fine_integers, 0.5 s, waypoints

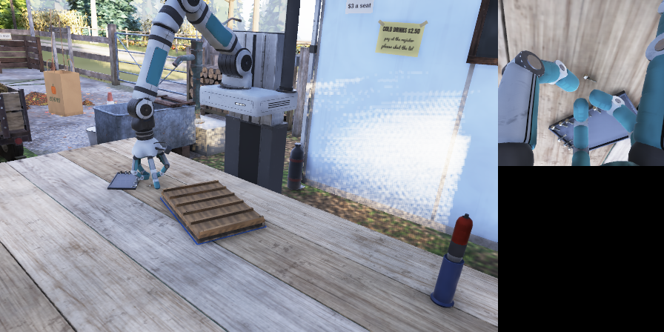R 513 32 791, -8 7 -99, 73 -68 -10, 20, tips 0 -18 132, 109 -35 133, 10 14 132, -11 15 133, -113 -36 129. Base. Camera 1206 1059 1293, -72 -60 -34, -65 75 5
51334,3180,79106,-27917,-12204,682,1959,0,-1759,13219,10852,-3525,13312,1045,1433,13239,-1061,1461,13255,-11250,-3649,12919,0,0,0

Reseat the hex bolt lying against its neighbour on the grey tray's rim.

51875,3748,76526,-27973,-12083,609,1998,0,-1770,13223,11250,-3647,12912,995,1406,13235,-1039,1435,13226,-11250,-3664,12904,-7,14,-1
